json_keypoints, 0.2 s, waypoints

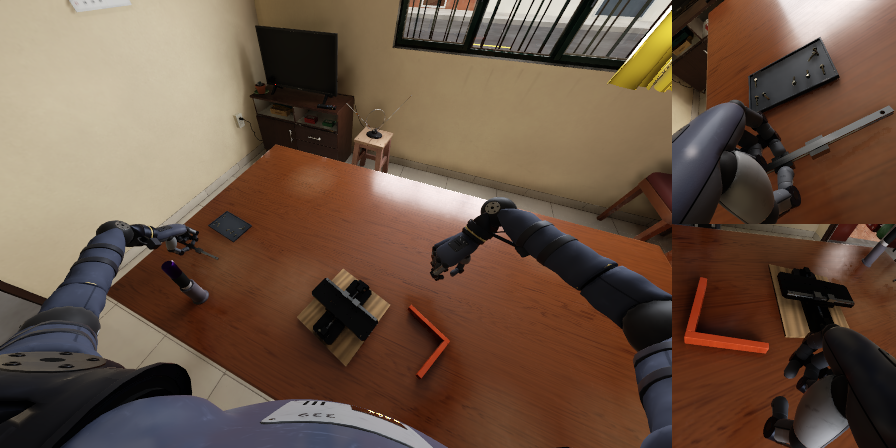R 469 -249 107, -16 -10 -98, -44 90 -2, 11, tips 18 28 106, 17 65 108, 6 44 74, -10 40 66, -21 39 59. L 485 598 28, -2 -11 -99, -98 22 0, 3, tips 18 -34 106, 18 -60 108, 6 -45 63, -10 -43 56, -22 -41 51. Base. Head 9 50. Camera 126 13 698, 63 10 -77, 16 -99 0
{"right": {"points": [488.5, -237.8, 224.9, 476.3, -263.4, 107.3, 462.5, -235.4, 106.8], "thumb": [17.9, 28.2, 106.4], "index": [17.4, 65.2, 107.7], "middle": [6.2, 43.6, 74.2], "ring": [-9.9, 40.1, 65.7], "little": [-21.4, 38.9, 59.4]}, "left": {"points": [488.0, 610.3, 147.0, 474.1, 600.2, 27.7, 496.9, 595.0, 27.8], "thumb": [17.7, -34.2, 106.2], "index": [18.0, -60.4, 108.0], "middle": [6.4, -44.6, 63.0], "ring": [-9.9, -42.9, 56.3], "little": [-21.8, -41.4, 51.4]}, "base": [0.0, 0.0, 0.000], "head": [0.163, 0.873]}

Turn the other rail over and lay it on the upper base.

{"right": {"points": [501.8, -207.4, 235.7, 477.1, -237.6, 121.2, 468.1, -207.8, 119.5], "index": [17.0, 65.0, 107.6], "middle": [6.2, 43.7, 74.5], "ring": [-10.0, 40.2, 65.4], "little": [-21.6, 39.5, 59.5]}, "left": {"points": [491.9, 604.6, 188.1, 477.7, 590.9, 69.3, 497.3, 586.9, 69.1], "thumb": [19.2, -46.9, 99.8], "index": [20.6, -48.5, 101.5], "middle": [6.4, -44.8, 63.7], "ring": [-10.3, -42.3, 56.7], "little": [-21.5, -41.4, 51.4]}, "base": [0.2, 0.0, 0.000], "head": [0.161, 0.873]}
